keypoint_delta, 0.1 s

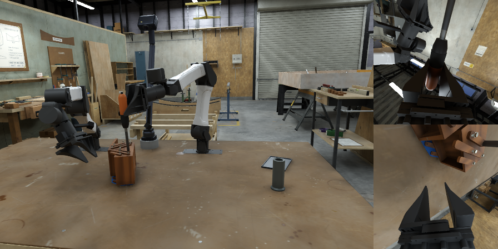R -360 305 906, 49 85 -18, 86 -51 -9, 40. L -234 156 940, -66 11 -74, 75 -1 -67, 29. Camera 419, -1 21 98, 100 3 0

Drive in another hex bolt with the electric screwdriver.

R500500500500500500500500500 L500500500493499507508499494
